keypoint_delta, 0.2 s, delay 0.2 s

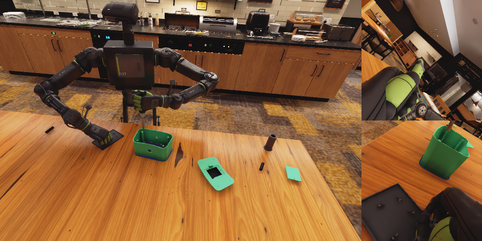R -381 735 774, 6 98 19, 98 -2 -19, 0, tips 18 38 106, 19 51 108, 7 43 70, -10 41 62, -22 39 57. L -217 444 798, -94 -9 33, 31 16 94, 0, tips 54 -100 78, 22 -41 76, 6 -36 73, -11 -33 71, -28 -43 77. Base. Camera 748, 3 59 80, 100 -5 0

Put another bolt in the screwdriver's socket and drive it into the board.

R484460450537480553535479546t500501499i500499499m500500500r500500500l500500500 L456467481509477510509470512t501500500i500499497m500498496r501498497l500500498 B500500500
